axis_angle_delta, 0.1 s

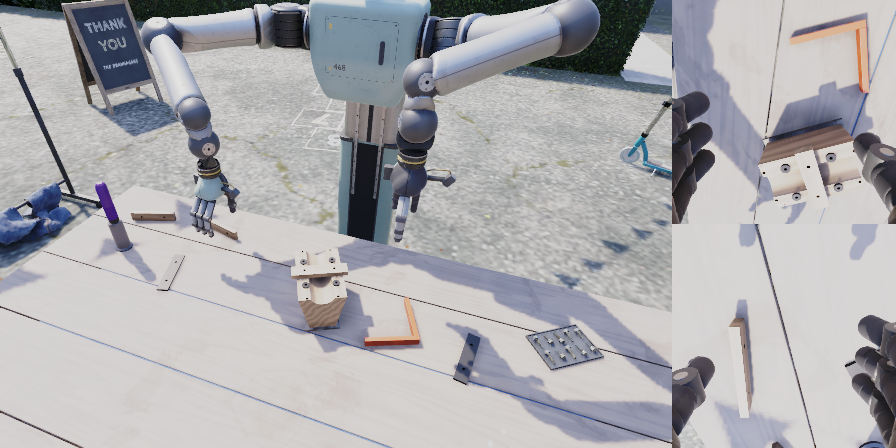R 474 -296 121, 0 1 -100, 99 -16 0, 100, tips 0 -59 145, 23 58 147, 0 58 147, -23 57 147. L 486 217 265, 0 0 -100, 100 8 0, 100, tips 0 59 145, 23 -58 147, 0 -58 147, -23 -58 147. Base. Camera 1225 291 807, -75 -24 -61, -32 95 3

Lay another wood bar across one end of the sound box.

right position: -0.4 -2.6 -2.0; rotation: 0.01 0.02 -1.00 3.0; gripper: 10.0; thumb: 0.0 0.0 0.0; index: 0.0 0.0 0.0; middle: 0.0 0.0 0.0; ring: 0.0 0.0 0.0
left position: 0.0 0.0 0.0; gripper: 10.0; thumb: 0.0 0.0 0.0; index: 0.0 0.0 0.0; middle: 0.0 0.0 0.0; ring: 0.0 0.0 0.0
base: 0.0 0.0 0.0
